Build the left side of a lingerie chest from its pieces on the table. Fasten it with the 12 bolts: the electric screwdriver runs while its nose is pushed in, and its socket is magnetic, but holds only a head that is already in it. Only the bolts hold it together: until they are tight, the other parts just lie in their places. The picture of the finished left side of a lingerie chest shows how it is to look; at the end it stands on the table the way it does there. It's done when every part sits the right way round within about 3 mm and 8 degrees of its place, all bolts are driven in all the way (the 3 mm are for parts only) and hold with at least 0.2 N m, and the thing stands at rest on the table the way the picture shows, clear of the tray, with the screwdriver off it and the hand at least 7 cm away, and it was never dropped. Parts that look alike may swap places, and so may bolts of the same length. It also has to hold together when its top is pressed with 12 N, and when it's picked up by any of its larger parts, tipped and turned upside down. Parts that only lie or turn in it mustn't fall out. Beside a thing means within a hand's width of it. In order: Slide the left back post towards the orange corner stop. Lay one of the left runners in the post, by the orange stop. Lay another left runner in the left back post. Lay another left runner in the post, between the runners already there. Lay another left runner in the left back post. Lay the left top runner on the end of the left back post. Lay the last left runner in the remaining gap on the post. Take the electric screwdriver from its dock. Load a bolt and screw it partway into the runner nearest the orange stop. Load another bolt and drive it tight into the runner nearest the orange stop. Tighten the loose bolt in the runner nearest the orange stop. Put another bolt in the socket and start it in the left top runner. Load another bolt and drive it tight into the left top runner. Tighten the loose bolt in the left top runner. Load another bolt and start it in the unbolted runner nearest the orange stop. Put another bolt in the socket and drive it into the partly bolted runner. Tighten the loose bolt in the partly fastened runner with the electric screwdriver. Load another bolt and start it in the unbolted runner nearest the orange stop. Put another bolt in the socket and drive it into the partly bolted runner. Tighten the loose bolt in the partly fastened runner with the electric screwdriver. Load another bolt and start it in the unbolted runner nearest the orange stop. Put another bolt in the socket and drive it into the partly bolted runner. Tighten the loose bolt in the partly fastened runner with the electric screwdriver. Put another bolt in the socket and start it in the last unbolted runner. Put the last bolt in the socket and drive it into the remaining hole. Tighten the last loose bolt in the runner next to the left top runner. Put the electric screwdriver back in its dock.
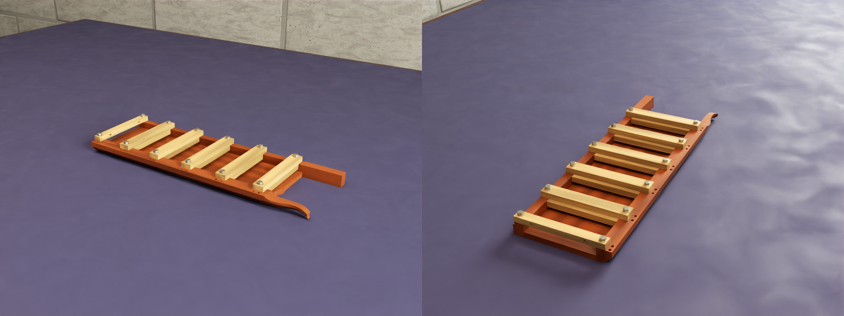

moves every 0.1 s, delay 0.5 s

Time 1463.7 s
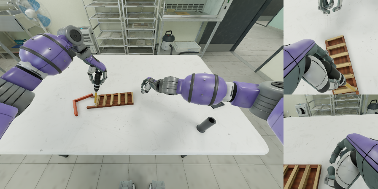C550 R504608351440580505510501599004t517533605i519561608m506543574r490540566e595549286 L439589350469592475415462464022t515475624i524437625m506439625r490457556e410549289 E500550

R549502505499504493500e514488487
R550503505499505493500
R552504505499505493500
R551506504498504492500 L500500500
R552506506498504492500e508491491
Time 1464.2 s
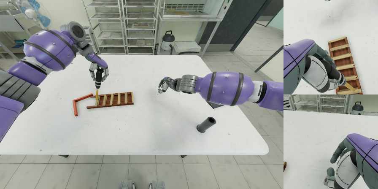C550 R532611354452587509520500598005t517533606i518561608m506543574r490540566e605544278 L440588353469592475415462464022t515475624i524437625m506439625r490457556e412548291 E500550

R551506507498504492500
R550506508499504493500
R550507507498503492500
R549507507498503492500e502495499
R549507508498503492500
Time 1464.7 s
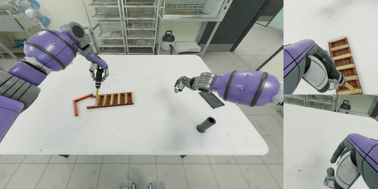C550 R556613357463592511527500596005t517533606i518561608m506543574r490540566e611540272 L440588353469592475415462464022t515475624i524437625m506439625r490457556e412548291 E500550

R550510508498503492500
R547512507498503491500
R545516506498502491500
R542517506498502491500e491506511 Lt502478494
R536518506498502491500
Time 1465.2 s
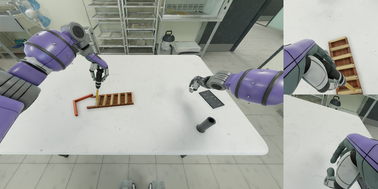C550 R585617361478597509533499594005t517533606i518561608m506543574r490540566e613537270 L440589353469592475415462464022t515475624i524437625m506439625r490457556e412549291 E500550

R527519505498501491500
R517520502498501493500
R509517501499501496500
R504511501
R501504500500500499500
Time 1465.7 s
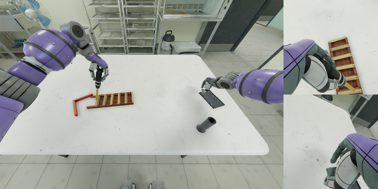C550 R610626363493600506537497593005t517533606i518561608m506543574r490540566e610542272 L441590352469592475415462465022t515475625i524437625m506439625r490457556e413550290 E500550

hold
hold
hold
hold
hold
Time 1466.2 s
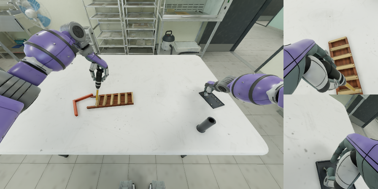C550 R616632365501600503537496593005t517533606i518561608m506543574r490540566e606544277 L440588353469592475415462464022t515475625i524437625m506439625r490457556e412548291 E500550

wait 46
Lm499511496
hold
hold
hold
hold
hold
hold
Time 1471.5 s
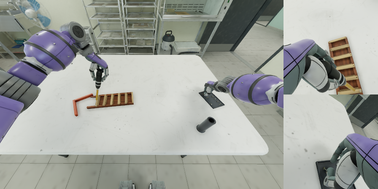C550 R616632365502600503537496593005t517533606i518561608m506543574r490540566e606544277 L440588353469592475415462464022t515475625i524437625m505438626r490457556e412548291 E500550

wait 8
Lm501511495
hold
hold
hold
hold
hold
R501503500 L506496499500501499500m499512495
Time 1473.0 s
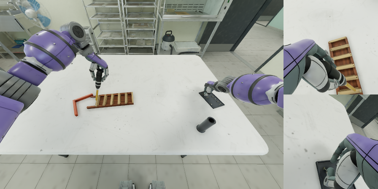C550 R616632365502600503537496593005t517533606i518561608m506543574r490540566e606544277 L440588353469592475415462464022t515475625i524437625m506438626r490457556e412548291 E500550

R501507500 L515490497501501497500
R501510500 L527484494503502493500
R501510500 L535479491504504490500
R501509500 L540477489504505487500
R501508500 L543476489505505485500
R501506500 L542478489506505484500e499506498
R500504500500501501500 L540479490506506484500
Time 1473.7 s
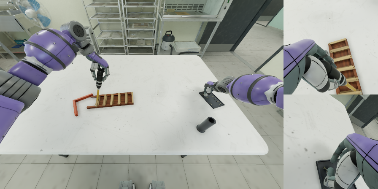C550 R616634365502600503537496593005t517533606i518561608m506543574r490540566e605546278 L444586353472593476413465465022t515475625i524437625m506438626r490457556e412549291 E500550

R500504500 L537480492505506484500
R500505500500500500500 L537482493505506483500
R500505499 L538482493506506483500
Rt501500501 L541480492506506483500
R500505499 L539480493505505485500
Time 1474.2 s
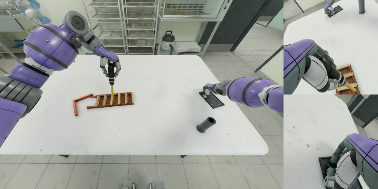C550 R616638365502600503537496593005t517533606i518561608m506543574r490540566e603549279 L466575348493599487405490471022t515475625i524437625m506439626r490457556e412552290 E500550

L536481494505504487500
L532484495504504489500
L528486496503503491500
Rt502499501 L521490497502502493500
Ri500500501 L518492497502502495500
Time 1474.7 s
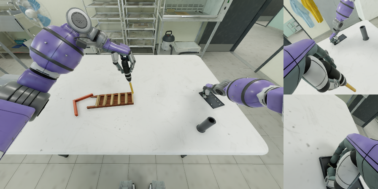C550 R617638366501600504538496593004t517533606i518561607m506543574r490540566e603549279 L485566345519598496403518481022t515475625i524437625m506439626r490457556e416556290 E500550

L512495498501501497500
hold
hold
Rt502499501
hold
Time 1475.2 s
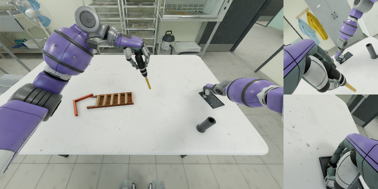C550 R617638366501600503537496593004t517533606i518561607m506543574r490540566e603549279 L502558342537593501408537489022t515475625i524437625m506439626r490457556e423560292 E500550

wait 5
Rt501502501i500496500
Rt500504500i500495500
hold
Rt500503500i501495500
Rt500502500i501494500
hold
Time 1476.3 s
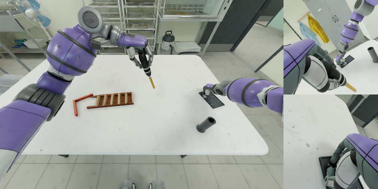C550 R617638366501600504537496593004t517533606i518561608m506543574r490540566e603549279 L504557341538592501408538490022t515475625i524437625m506439626r490457556e424560292 E500550

Rt500502500i501494499
Rt500502500
Rt500498499i500499499
Rt500501498i500497498m500500499r500500499
Rt501503497i501495497m500500497r500500497
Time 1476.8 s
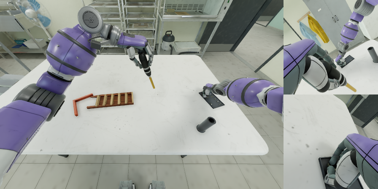C550 R617638366501600504538496593000t517537607i519555608m506543574r490540566e603549279 L504557341538592501408538490022t515475625i524437625m506439626r490457556e424560292 E500550

R499503499
R499501500t501504498m500500497r500500497 L500499500
R498498500m500500497r500500497
R498495500m500500497
R500492500t500505498m500500497r500500497
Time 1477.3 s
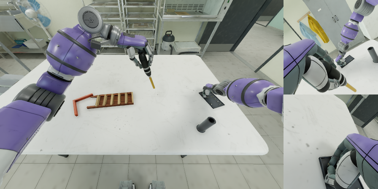C550 R617638366501600504538496593000t517537605i519553607m506543573r490540565e603549279 L504557341538592501408538490022t515475625i524437625m506439626r490457556e424560292 E500550

R501491500i500496499m500500497r500501497
Ri500496498m500500497
Rt500504499m500500497r500501498
Rm500500497r500501498
R500500500m500501498
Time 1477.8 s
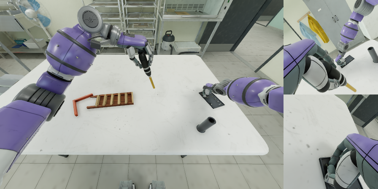C550 R616637365501600503537497593000t518538605i520551607m506544568r490540560e604548278 L504557341538592501408538490022t515475625i524437625m506439626r490457556e424560292 E500550

Ri501495497m500501498r500501499
Rt501503499i501496498m500501499
Rt500502499i500497499
Ri500498499m500500501r500500501
Rt500501499m500500502r500500502
Rm500499503r500499503
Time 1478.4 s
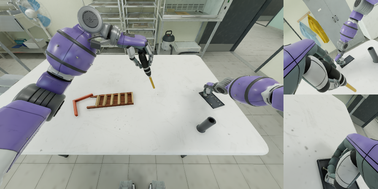C550 R616635365501600503537497593000t518539606i519551607m507544563r490542556e604547278 L504557341538592501408538490022t515475625i524437625m506439626r490457556e424560292 E500550

Ri500499499m500499503
Rm500500503r500499502
Rt500501500m500500503r500500502
Rr500500502
Rm500500502
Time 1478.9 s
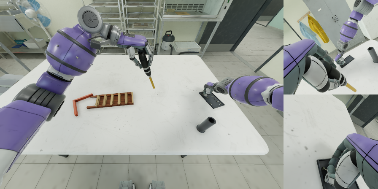C550 R616635365501600503537497593000t518538606i519551608m507544565r490542558e604547278 L504557341538592501408538490022t515475625i524437625m506439626r490457556e424560292 E500550

hold
Lm500512494
hold
Rr500499501
hold
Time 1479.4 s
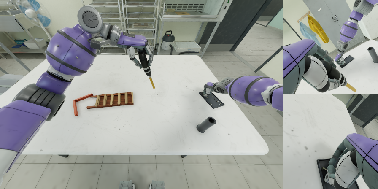C550 R616635365501600503537497593000t518538606i519551607m507544568r490541561e604547278 L504557341538592501408538490022t515475625i524437625m506439626r490457556e424560292 E500550

Rm500500501
hold
hold
hold
hold
hold
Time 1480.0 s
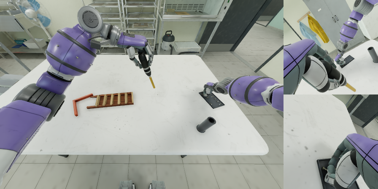C550 R616635365501600503537497593000t518538606i519551608m507544570r490540562e604547278 L504557341538592501408538490022t515475625i524438625m507439626r490457556e424560292 E500550

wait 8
R500502500
R500505500
R499508500e495502504
R499508500
R500506500
Ri500499500
Rt500499501i500501500
Rt500497501i500501500
Rt500496501i500502499
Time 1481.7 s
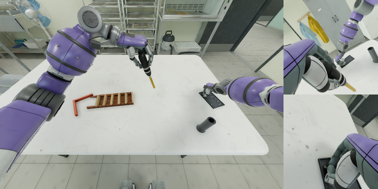C550 R616637365501600503537497593000t518538606i519551608m507544570r490540562e603548279 L504557341538592501408538490022t515475625i524438625m507439626r490457556e424560292 E500550

Rt500495502i499503500
Rt500490503i499509500m500500501r500500501
Rt501489504m500500502r500500503
Rt500489504i499508500
Rt500493502m499500502
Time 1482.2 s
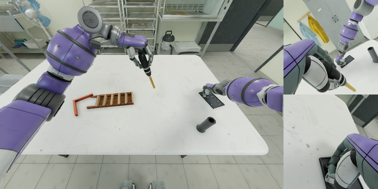C550 R616638366501600503537496593000t517539604i519553608m507544570r490540562e603548280 L504557341538592501408538490022t515475625i524438625m507439626r490457556e424560292 E500550

Ri500501500m499500502r500500501
Rt501495501i500499500r500500501
R500501499t501496502m500500502
R499497499
R499493499
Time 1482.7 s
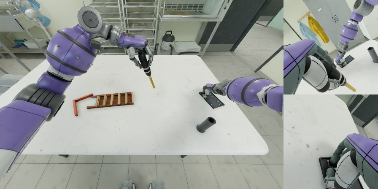C550 R616638366501600503537497593008t517530606i518562607m507544572r490540565e603548280 L504557341538592501408538490022t515475625i524438625m507439626r490457556e424560292 E500550

R500489500
R501490500t500503499
R500494500t500506498
Rt500506498
Rt500504499
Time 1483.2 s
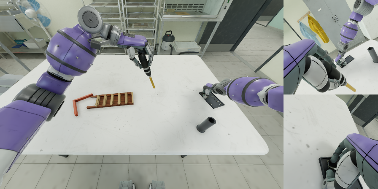C550 R616637365501600503537497593011t517527607i518562608m506544574r490540566e604547279 L504557341538592501408538490022t515475625i524438625m507439626r490457556e424560292 E500550

hold
hold
hold
hold
hold
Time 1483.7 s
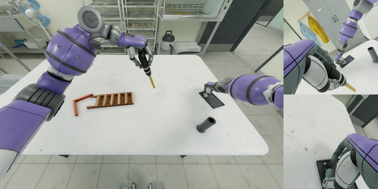C550 R616634365501600503537497593007t518531606i518562608m506544574r490540566e605545278 L504557341538592501408538490022t515475625i524438625m507439626r490457556e424560292 E500550

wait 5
Lt502478494
hold
hold
hold
Li499509497
hold
hold
hold
hold
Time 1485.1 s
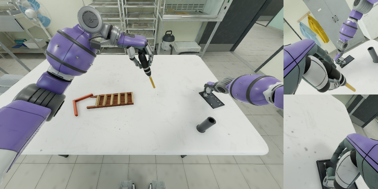C550 R616634365501600503537497593006t518532606i518562608m506544574r490540566e605545278 L504557341538592501408538490022t516475625i524438625m507439626r490457556e424560292 E500550

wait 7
Lt502477493
hold
hold
hold
Lm499512495
hold
hold
hold
hold
hold
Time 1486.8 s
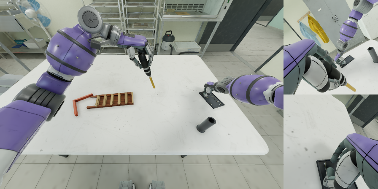C550 R616634365501600503537497593006t518532606i518562608m506544574r490540566e605545278 L504557341538592501408538490022t516475625i525438625m507439626r490457556e424560292 E500550

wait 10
Lt503478493
hold
hold
Lt502478494
Lt501478494
hold
hold
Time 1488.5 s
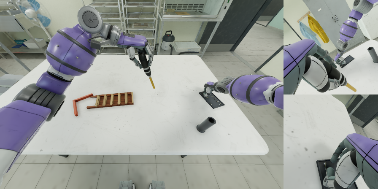C550 R616634365501600503537497593006t518532606i518562608m506544574r490540566e605545278 L504557341538592501408538490022t516475624i525437625m506439626r490457556e424560292 E500550

hold
hold
hold
hold
hold
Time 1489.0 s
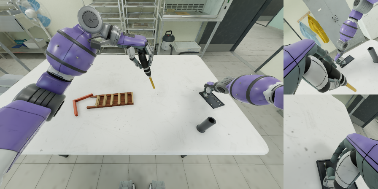C550 R616634365501600503537497593006t518532606i518562608m506544574r490540566e605545278 L504557341538592501408538490022t517475625i525437625m506439626r490457556e424560292 E500550

hold
hold
Lt500478494
hold
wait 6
Lt502478493
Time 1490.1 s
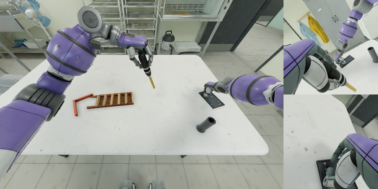C550 R616634365501600503537497593006t518532606i518562608m506544574r490540566e605545278 L504557341538592501408538490022t515476625i525438625m506439626r490457556e424560292 E500550

hold
hold
Lt502478494
hold
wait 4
Rt500499500
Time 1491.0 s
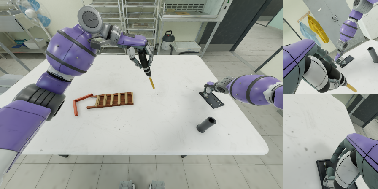C550 R616634365501600503537497593006t518532606i518562608m506544574r490540566e605545278 L504557341538592501408538490022t516475624i525438625m506439626r490457556e424560292 E500550

R501495497500499501500i500499500m500500499r500500499 L498503496
R503486493500497502500m500500498r500500498 L495509490
R505475490500496503500i500500501m500500501r500500501 L492514485e484511487
R505466488499494504500m500500501r500500501 L491515482500500499500
R512470484499494503500 L492514483
R522482478500495501500 L494511487
R529498476500497499500i500500499 L496507492
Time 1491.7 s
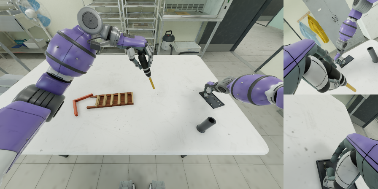C550 R617634362500600503536497593006t518532606i518562608m506543573r490540565e607546274 L504561338538592501408538490022t516475624i525438625m506439626r490457556e423564290 E500550

R530510477500498498500 L498503496i498509497
R525519482500500498500e503504493
R520522487501500498500
R513521493501500498500
R507519496500500498500
